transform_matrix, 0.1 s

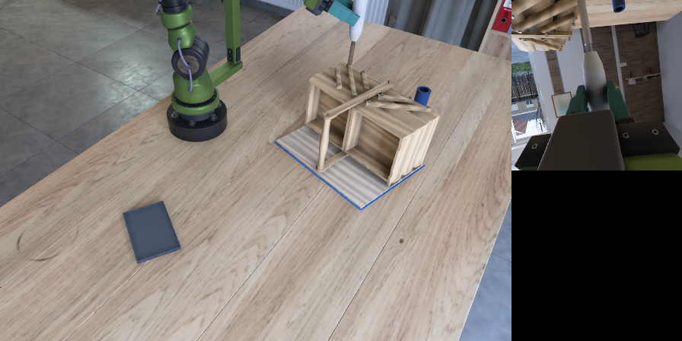R 316 261 1070, 89 22 -39, -24 97 -1, 33. Camera 708 -728 1533, -41 59 -69, 82 57 1
matrix: -0.380 -0.244 0.892 0.316 -0.102 0.970 0.222 0.261 -0.919 -0.006 -0.393 1.070; gripper: 0.033

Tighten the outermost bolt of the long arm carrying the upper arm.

matrix: -0.380 -0.245 0.892 0.317 -0.097 0.970 0.225 0.261 -0.920 -0.001 -0.392 1.084; gripper: 0.000
